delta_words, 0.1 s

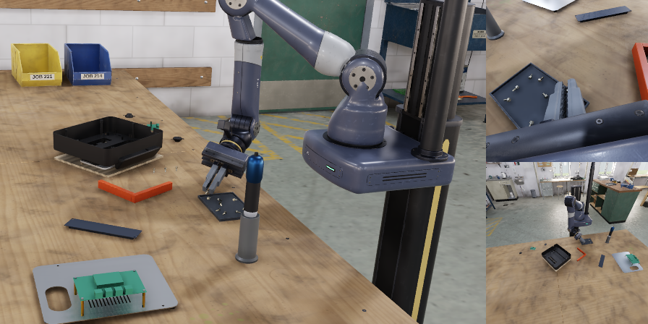R -36 626 1565, -35 49 -80, -94 -18 30, 6. Base. Camera 664, 3 33 94, 100 -8 0

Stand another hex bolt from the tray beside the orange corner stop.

R left 13 up 2 away 14 tipaway 6 ccw 10 tipleft 9 close 3 B500500500
